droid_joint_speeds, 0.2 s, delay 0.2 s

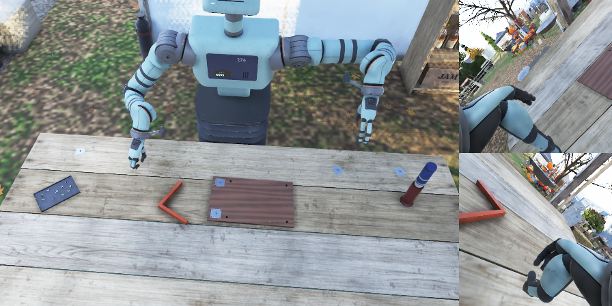R joints 2 39 -1 135 52 -112 82, 395 -331 818, 0 0 -100, 93 -37 0, 6, tips 14 26 90, 15 52 92, 5 37 62. L joints -23 85 57 123 116 -94 53, 377 436 1065, 0 0 -100, -100 0 0, 81, tips 13 10 103, 18 -89 104, 3 -89 105. Torso joints 210. Base. Camera 1201 86 1905, -63 -6 -77, -9 100 0

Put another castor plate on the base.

[-0.33, 0.05, 0.56, -0.19, 0.04, 0.13, 0.07, 0.93, 0.000, 0.000, 0.000, 0.000, 0.000, 0.000, 0.000, 0.000, 0.000, 0.00, 0.00, 0.00, 0.00, 0.00, 0.00, 0.00, 0.00, 0.000, 0.000, 0.000, 0.000, 0.000, 0.000, 0.000, 0.000, 0.000, 0.000, 0.000, 0.000, 0.00]
